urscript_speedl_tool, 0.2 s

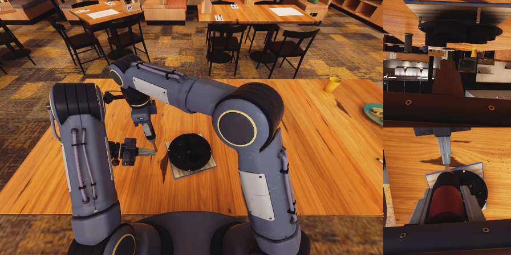R -156 440 363, 1 100 0, -17 0 99, 37. L -173 611 359, 91 39 17, -18 0 98, 0. Base. Head 0 50. Camera 729, 0 77 64, 100 0 0

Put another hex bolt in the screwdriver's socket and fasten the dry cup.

speedl(in_tool([0.000, 0.000, 0.000, 0.00, 0.00, 0.00]), a=5) # right
rq_move(254) # right
speedl(in_tool([0.000, 0.000, 0.000, 0.00, 0.00, 0.00]), a=5) # left
rq_move(220) # left
set_base([0.000, 0.000, 0.00])
set_head([0.00, 0.00])
